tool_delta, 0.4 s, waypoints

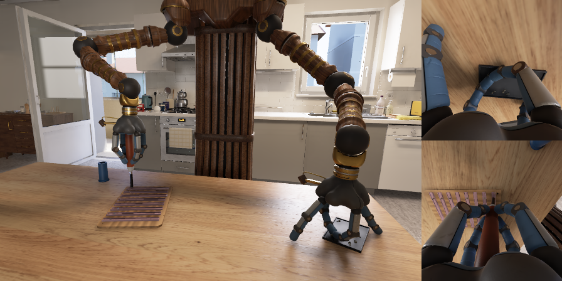R -324 271 930, -3 100 -6, 69 6 72, 22, tips 0 -20 179, 21 1 178, 0 22 178, -21 1 178. L 361 403 617, -5 100 -1, -15 0 99, 0, tips 0 7 162, 126 0 172, 0 -8 162, -141 0 162. Base. Camera 408, 0 20 98, 100 -1 0

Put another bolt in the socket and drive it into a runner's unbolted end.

R500501500499500500486t500529481i458501468m500460470r539500471 L502501502500503500500t500498499i501500500m500503498r505500504 B500500500
